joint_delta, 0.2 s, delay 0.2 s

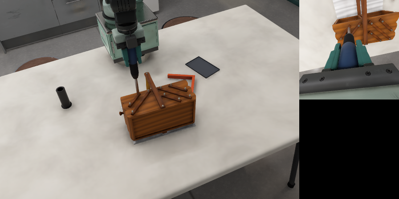R joints 10 24 -3 99 2 56 -9, 469 -127 328, 2 1 -100, 9 100 1, 34. Camera 1240 -337 920, -67 22 -70, 39 92 -8

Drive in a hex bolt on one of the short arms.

R495503498503493498507467
